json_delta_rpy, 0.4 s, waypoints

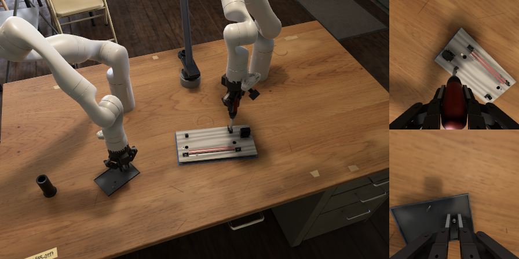R 399 -395 29, 0 0 -100, -26 96 0, 11. L 357 62 178, 2 2 -100, 50 -86 0, 32. Camera 1155 -357 1109, -60 20 -77, 31 95 0

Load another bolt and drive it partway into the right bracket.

{"right": {"position": {"x": 0.2, "y": 0.0, "z": -0.2}, "rotation": {"roll": 0.0, "pitch": 0.0, "yaw": 0.5}, "grip": 0.00}, "left": {"position": {"x": 0.3, "y": -2.8, "z": -0.9}, "rotation": {"roll": -0.3, "pitch": 0.2, "yaw": 0.0}, "grip": 0.00}}
